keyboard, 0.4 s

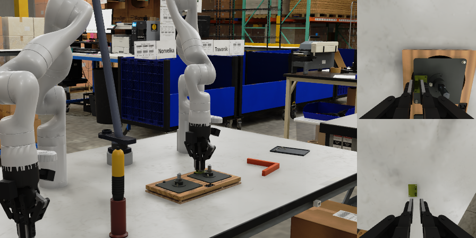R -332 431 1017, 4 100 -2, 90 -5 -44, 13. L 77 456 1647, 1 100 2, 71 0 -71, 13. Camera 1275, 0 18 98, 100 -1 0

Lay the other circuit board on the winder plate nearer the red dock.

R> a1 f16 s1 L> r14 x1
